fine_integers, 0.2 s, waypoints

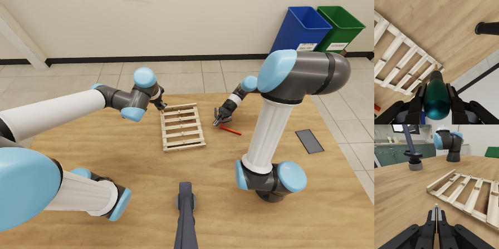R 413 -192 64, -65 65 -39, 71 70 -1, 2. L 462 134 194, 35 0 -94, 60 77 22, 37. Camera -91 -2 850, 53 -2 -85, -3 -100 0
41321,-19232,6424,-7777,-18544,-5013,180,46162,13430,19406,9507,26329,1663,3655

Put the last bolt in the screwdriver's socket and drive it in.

41334,-19232,6433,-7774,-18548,-5009,0,45901,12486,21668,9612,26258,1606,2727
